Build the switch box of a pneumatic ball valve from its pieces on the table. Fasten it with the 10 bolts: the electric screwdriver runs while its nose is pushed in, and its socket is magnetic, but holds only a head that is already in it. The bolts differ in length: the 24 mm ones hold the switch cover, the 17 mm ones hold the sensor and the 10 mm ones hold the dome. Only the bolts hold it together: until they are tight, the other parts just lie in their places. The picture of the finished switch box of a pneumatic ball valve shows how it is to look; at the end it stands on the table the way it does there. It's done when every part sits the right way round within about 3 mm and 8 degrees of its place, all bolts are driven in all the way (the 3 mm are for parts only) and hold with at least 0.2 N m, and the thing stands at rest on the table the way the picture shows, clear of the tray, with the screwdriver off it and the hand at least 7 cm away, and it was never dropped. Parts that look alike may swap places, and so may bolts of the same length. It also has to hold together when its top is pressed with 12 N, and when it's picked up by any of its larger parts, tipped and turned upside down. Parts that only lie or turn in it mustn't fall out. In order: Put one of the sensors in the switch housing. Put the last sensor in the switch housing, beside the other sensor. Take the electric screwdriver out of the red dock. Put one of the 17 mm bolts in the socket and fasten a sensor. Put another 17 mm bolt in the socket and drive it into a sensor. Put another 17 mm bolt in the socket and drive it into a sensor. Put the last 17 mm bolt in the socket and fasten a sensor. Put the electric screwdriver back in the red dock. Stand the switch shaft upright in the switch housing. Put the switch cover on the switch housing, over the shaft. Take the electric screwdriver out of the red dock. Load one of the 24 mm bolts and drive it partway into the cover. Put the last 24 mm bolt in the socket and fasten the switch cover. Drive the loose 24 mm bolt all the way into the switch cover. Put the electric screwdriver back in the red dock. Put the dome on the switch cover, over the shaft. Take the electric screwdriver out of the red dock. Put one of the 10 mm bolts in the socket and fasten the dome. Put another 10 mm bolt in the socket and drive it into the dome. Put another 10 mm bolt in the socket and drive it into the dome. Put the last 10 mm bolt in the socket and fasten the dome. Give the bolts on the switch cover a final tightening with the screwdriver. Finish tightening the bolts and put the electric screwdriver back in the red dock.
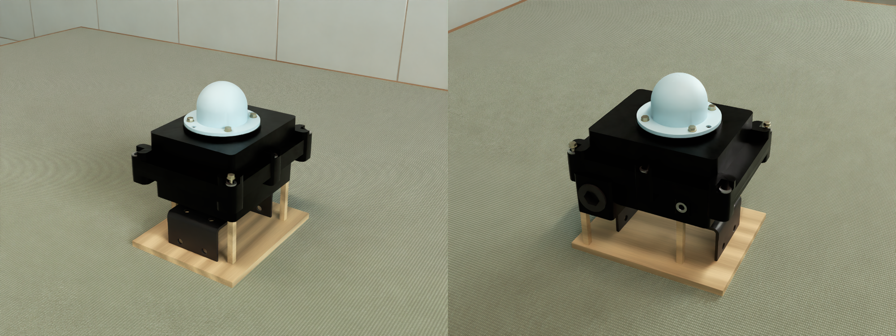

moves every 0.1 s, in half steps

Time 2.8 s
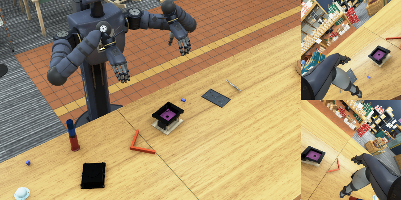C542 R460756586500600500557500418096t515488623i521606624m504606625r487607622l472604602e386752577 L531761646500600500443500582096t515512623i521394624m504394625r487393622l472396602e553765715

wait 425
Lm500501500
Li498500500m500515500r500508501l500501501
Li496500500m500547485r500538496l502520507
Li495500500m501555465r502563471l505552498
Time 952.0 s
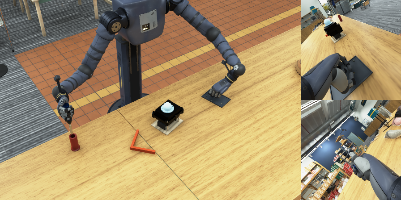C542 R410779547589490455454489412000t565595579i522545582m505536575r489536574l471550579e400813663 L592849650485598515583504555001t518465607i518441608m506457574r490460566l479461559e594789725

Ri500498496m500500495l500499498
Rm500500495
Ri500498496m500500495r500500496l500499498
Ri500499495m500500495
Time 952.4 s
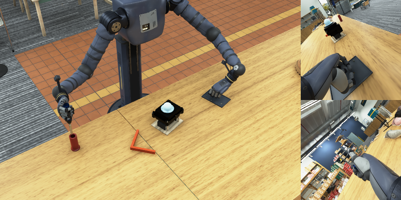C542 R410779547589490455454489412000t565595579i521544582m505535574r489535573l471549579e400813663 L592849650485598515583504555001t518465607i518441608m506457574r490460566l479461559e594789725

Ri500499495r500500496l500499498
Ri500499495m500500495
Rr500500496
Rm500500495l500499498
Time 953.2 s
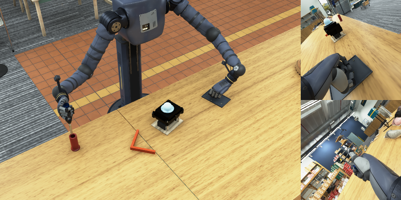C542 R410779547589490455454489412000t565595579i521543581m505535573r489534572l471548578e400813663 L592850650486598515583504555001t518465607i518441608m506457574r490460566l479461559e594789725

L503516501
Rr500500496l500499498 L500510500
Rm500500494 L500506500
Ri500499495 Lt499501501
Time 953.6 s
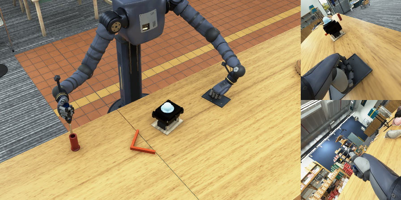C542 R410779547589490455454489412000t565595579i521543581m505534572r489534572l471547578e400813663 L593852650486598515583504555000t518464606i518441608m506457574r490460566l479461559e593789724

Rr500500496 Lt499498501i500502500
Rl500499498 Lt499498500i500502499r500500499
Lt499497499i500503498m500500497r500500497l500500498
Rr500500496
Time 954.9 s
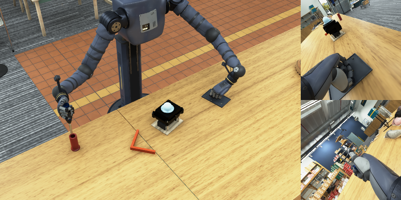C542 R410779547589490455454489412000t565595579i521542580m505534572r489533571l471546577e400813663 L593852650486598515583504555000t518460605i519446606m507456566r490459559l479459554e593789724

L498504501i500501500
hold
L498504501
hold
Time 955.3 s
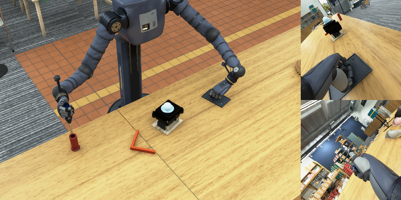C542 R410779547589490455454489412000t565595579i521542580m505534572r489533571l471546577e400813663 L593852650486598515583504555000t518460605i519446607m507456566r490458559l478459554e593789724

hold
hold
hold
L499502503
L499496503
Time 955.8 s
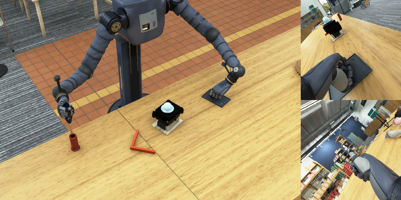C542 R410779547589490455454489412000t565595579i521542580m505534572r489533571l471546577e400813663 L593852650486598515583504555000t518460605i519446607m507456566r490458559l478459554e593789724

L501488502
L500482500t500499500i500502499
L500480500
L500480500
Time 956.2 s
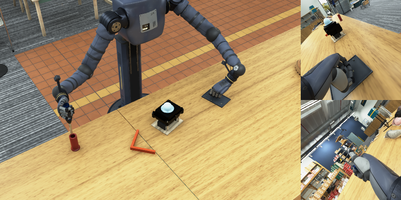C542 R410779547589490455454489412000t565595579i521542580m505534572r489533571l471546577e400813663 L592849650486598515583504555000t518460605i519446607m507456566r490458559l478459554e594789725

L500482500
Lt500498500
hold
hold
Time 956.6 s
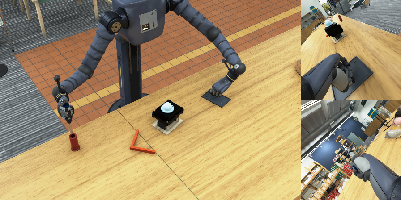C542 R410779547589490455454489412000t565595579i521542580m505534572r489533571l471546577e400813663 L592847650486598515583504555000t518460606i519446607m507456566r490458559l478459554e595788726

hold
hold
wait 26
R501498502 Li500502499
R514494507500498500500 L500490500501498502500
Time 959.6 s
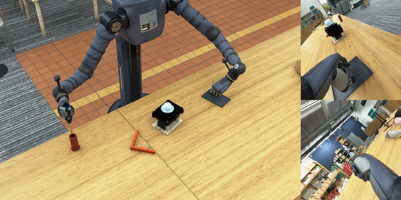C542 R410779547589490455454489412000t565595579i521542580m505534572r489533571l471546577e400813663 L592847650486598515583504555000t518459606i519446607m507456566r490458559l478459554e595788726

R532490516500494500500 L500476500504496505500
R550484527500490500500 L498470496507490510500
R565478535501486497500 L497472493509484515500
R576472539500484496500 L493474490512482521500
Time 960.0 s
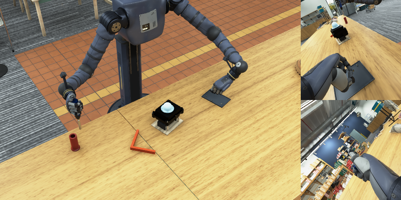C542 R422776554592488462461490408000t565595579i521542580m505534572r489533571l471546577e400814667 L591840649476595519577507563000t518459606i519446607m507456566r490458559l478459554e595787725

R581472539501482497500 L493476486513480523500
R582472539501480497500 L494478483513478523500
R585472539500478496500 L494480483515478522500
R583472540500478496500r500500496e501500502 L492482484516478524500
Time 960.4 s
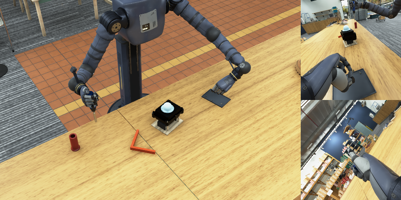C542 R441770563596485476475492404000t565595579i521542580m505534572r489533571l471546577e401815670 L589835645456587523564512576000t518459606i519446607m507456566r490458559l478459554e593785720

R583470540498478496500 L491482482514478524500
R586468541498476496500 L490486483513478523500
R589470544500476496500e500498491 L487486482513478523500
R589470544500476496500 L488488484515478522500
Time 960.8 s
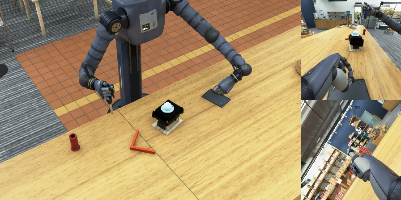C542 R460763573598481493492492401000t565595579i521542580m505534572r489533571l471546577e401816669 L586832641438575522548514586000t518459606i519446607m507456566r490458559l478459554e591785716

R587472543500476496500l500499498 L488490484515478522500
R586472541500476496500 L488492484513478523500
R585472539500476496500 L488492484513478523500
R585470539500476496500r500500496 L491492485513478523500
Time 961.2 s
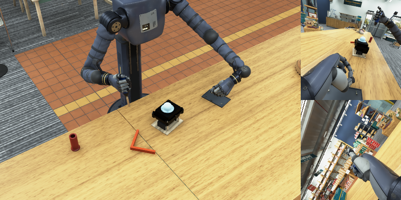C542 R479757582597476511509492401000t565595579i521542580m505534572r489533571l471546577e404816664 L583829637423561518531511594000t518459606i519446607m507456566r490458559l478459554e589787715

R586468537498476496500i500499495 L491492485514478524500t501498499
R589470538498476496500 L489492485514478524500
R593470542500476496500m500500494 L486492484515478522500
R589472544500478496500 L486492484515478522500t500498499
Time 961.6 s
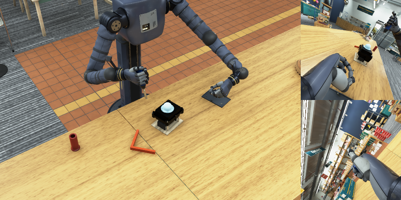C542 R499751592592472529527491404000t566595579i521542580m505533571r489533571l471546577e410815656 L579827633411544510513504599000t518459606i519446607m507456566r490458559l478459554e588791718

R585474544500478496500r500500496 L484490485513478523500e501520526
R582476543500476496500l500499498 L482492486513478523500
R581476541498478496500i500499495r500500496 L480492485514478524500
R582476539500478496500 L480492485514478524500
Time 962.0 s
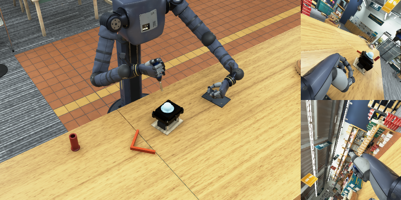C542 R517745602584469544543490410000t566595579i521541579m505533571r489532570l471545577e420814649 L575824629404527498496495600000t518459606i519446607m507456566r490458559l478459554e587796723

R584476538500478496500r500500495 L481492487513478523500
R585474539500480496500 L480492490513478523500
R587472543498480496500m500501494l500499498 L480490490513478523500
R587468543499480498500 L479490488513478523500
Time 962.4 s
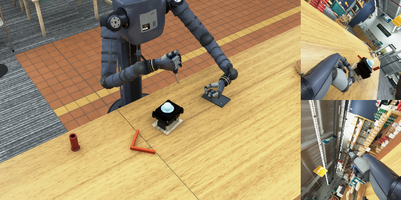C542 R535740612575466557557487419000t566595579i521541579m505533570r489532570l471545577e436813642 L571822626402512484482483597000t518459606i519446607m507456566r490458559l478459554e586802730

R589468542501482497500 L475490485513478523500
R583470540501484497500 L473488484511482519500
R579474540499486498500l500499498 L473486486509486515500
R562480533499488498500 L474486488506492508500
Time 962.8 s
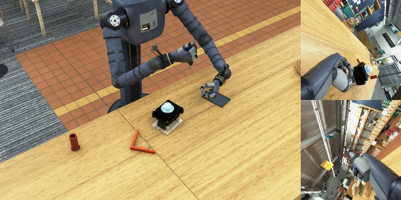C542 R553734621566464566566486426000t566595579i521541579m505533570r489532569l471544577e452809638 L565819622404500472473472592000t518459606i519446607m507456566r490458559l478459554e584806735

R544486523499492498500 L473484489502496504500
R524490513m500501494 L481488492
hold
hold
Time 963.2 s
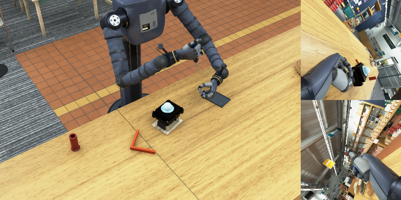C542 R557732623564463567568486428000t566595579i521541579m506533570r489532569l472544577e458808638 L562817621404500471472472592000t518459606i519446607m507456566r490458559l478459554e583806735

R498500501
hold
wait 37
R500500500
R499514494499498498500 L501498502499498494500
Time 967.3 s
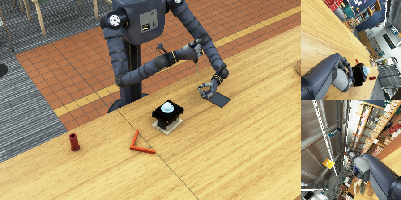C542 R557733623564463567568486428000t566595579i521541579m506533570r489532569l472544577e458808638 L562817621404500471472472592000t518459606i519446607m507456566r490458559l478459554e583806735

R499530485504494498500 L501498502498494487500
R501552473509490496500i500499495e496514515 L503500501497490484500
R499568465513488494500e490514511 L503500501496488482500e516494519
R499582461514486493500e490512511 L500500500498490486500
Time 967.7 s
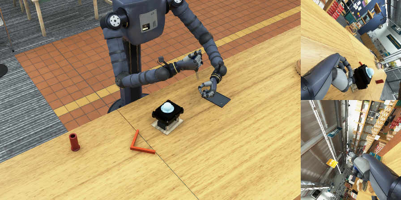C542 R557745616557456569573489432000t566595579i521541579m506532570r489532569l472544577e457811642 L563818621407511464462478590000t518459606i519446607m507456566r490458559l478459554e586805739

R503586463514486493500e502510514 L499500498498494490500
R507582477513486494500 L500500500499498494500
R508572489511488495500
R509550500507492497500m500501494l500499498 L501498502
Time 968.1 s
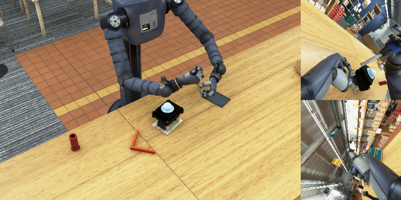C542 R558762612549446569578492438000t566595579i521541579m506532570r489532569l472544577e460814646 L563818620408514463460480590000t518459606i519446607m507456566r490458559l478459554e587805740

R508532507
R503514505
hold
R501498502
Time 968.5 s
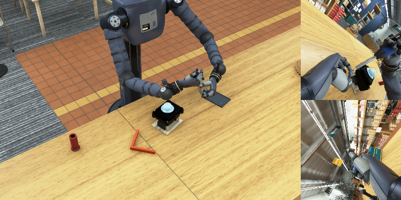C542 R558765612548446569579492439000t566595579i521541579m506532570r489532569l472544576e461815648 L563818620408514463460480590000t518459606i519446607m507456566r490458559l478459554e587805740

hold
hold
hold
hold
R498498501500500500500
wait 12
L498496496
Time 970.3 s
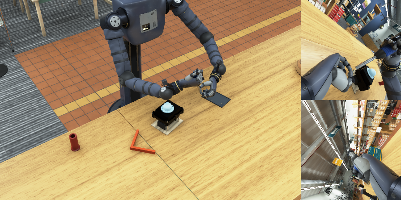C542 R559765613548446569579492439000t566595579i521541579m506532570r489532569l472544576e461815648 L563818620408514463460480590000t518459606i519446607m507456566r490458559l478459554e587805740

L498492492
L498492492
hold
L500498500
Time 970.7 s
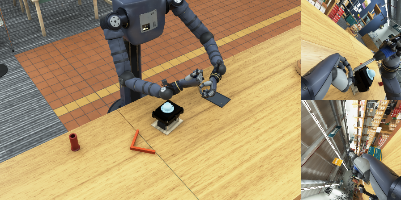C542 R559765613548446569579492439000t566595579i521541579m506532570r489532569l472544576e461815648 L563817619408514463460480590000t518459606i519446607m507456566r490458559l478459554e587804738

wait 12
L498498501
L498494501500498500500
hold
hold
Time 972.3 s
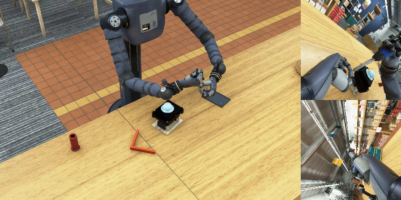C542 R559765613548446569579492439000t566595579i521541579m506532570r489532569l472544576e461815648 L563816619409514462459480589000t518459606i519446607m507456566r490458559l478459554e587804739

hold
Lt499498498
hold
hold
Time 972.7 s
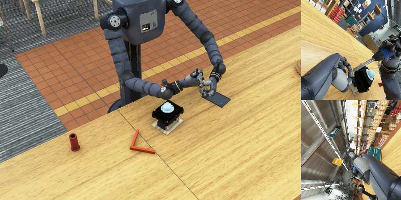C542 R559765613548446569579492439000t566595579i521541579m506532570r489532569l472544576e461815648 L563816619409514462459480589000t517459605i519446607m507456566r490458559l478459554e587804739

Lt500498499
hold
hold
hold
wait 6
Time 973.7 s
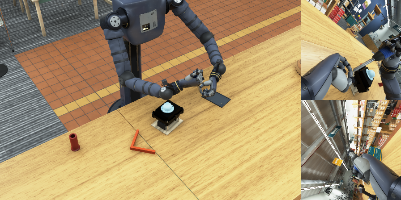C542 R559765613548446569579492439000t566595579i521541579m506532570r489532569l472544576e461815648 L563816619409514462460480589000t517459605i519446607m507456566r490458559l478459554e587804739

L498498501500502500500
L499496498502510504500
L499496498503518507500t501498499
R500498500 L499498498506520508500
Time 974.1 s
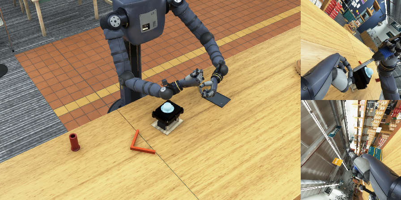C542 R558765613548446569579492439000t566595579i521541579m506532569r489532569l472544576e461815648 L562816619405512470468477592000t517459605i519446607m507456566r490458559l478459554e587803736

L499498498506520508500
L499498498506520508500
L499498498505520506500
L499498498505520506500
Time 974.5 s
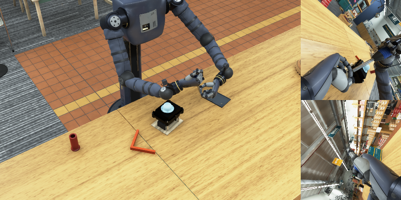C542 R559765613548446569579492439000t566595579i521541579m506532569r489532569l472544576e461815648 L562815619401507485484471594000t517459605i519446607m507456566r490458559l478459554e586800728

L500498500503516507500
L500498500503508505500
hold
hold
hold
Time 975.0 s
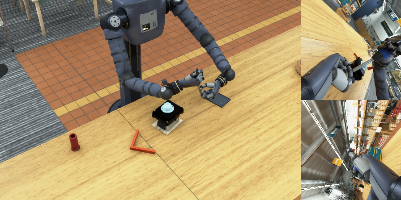C542 R559765613548446569579492439000t566595579i521541579m506532569r489532569l472544576e461815648 L562815619400504491490469595000t517459605i519446607m507456566r490458559l478459554e585799723

hold
L500500500i500503499r500500499l500500499
L501502502t501497499m500500499r500499499
L502504504
L503506505r500499499
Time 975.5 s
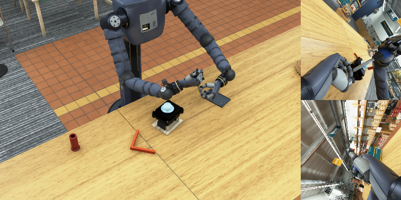C542 R559765612548446569579492439000t566595579i521540579m506532569r489532569l472544576e461815648 L563816619400504491490469595000t518459606i519447607m507456565r490458558l478459553e585799723

L502506504m500500499
Ll500499499
hold
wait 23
L500498500t500497498
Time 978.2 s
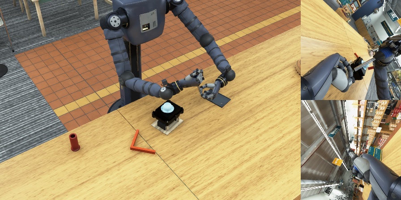C542 R559765612548446569579492439000t566595579i521540579m506532569r489532569l472544576e461815648 L563816620401504491490469595000t518459606i519447607m507456565r490457558l478458552e585799723

L496494497
hold
L497496499m500500501l501501501
hold
Lr500500501
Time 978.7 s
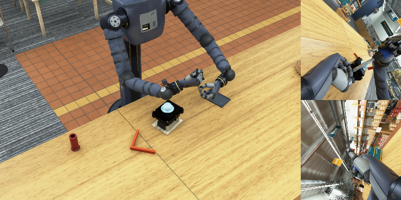C542 R559765612548446569579492439000t566595579i521540579m506532569r489532569l472544576e461815648 L562815619400504491490469595000t518459606i519446607m507456566r490458558l479459553e585799723

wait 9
Lr500501500
hold
hold
L499498498
hold
L497498499
hold
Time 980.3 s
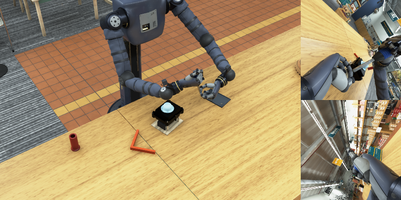C542 R559765612548446569579492439000t566595579i521541579m506532569r489532569l472544576e461815648 L562815619401504491490469595000t517459606i519446607m507456566r490458559l479459553e585799723

hold
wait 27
L498498501
hold
L498498501t501498499
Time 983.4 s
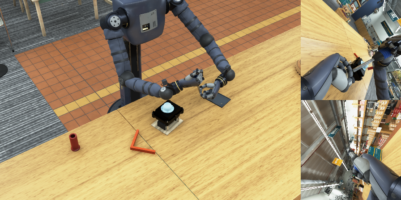C542 R559765612548446569579492439000t566595579i521541579m506532569r489532569l472544576e461815648 L562815619401504491490469595000t517459606i519446607m507456566r490458559l479459553e585799723

hold
hold
hold
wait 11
Rr500500495
